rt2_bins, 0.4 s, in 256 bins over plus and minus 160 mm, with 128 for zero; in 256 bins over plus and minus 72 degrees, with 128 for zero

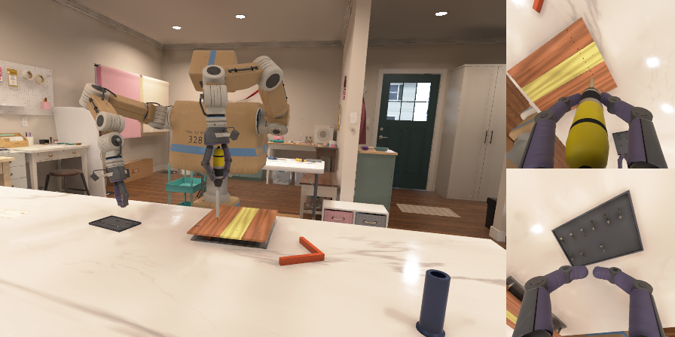R 419 -196 54, 6 23 -97, -60 -77 -22, 5, tips 0 -12 130, 0 11 131. L 463 174 209, -2 5 -100, 91 -42 -4, 25, tips 0 21 145, 0 -20 146. Base. Camera 1327 492 378, -96 -23 -16, -24 97 4

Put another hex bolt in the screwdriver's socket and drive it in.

0 130 118 107 104 125 165 244 128 128 128 128 128 128 128 129 128 128 128 128 234 128 128 128 128 128 128 128 128 128
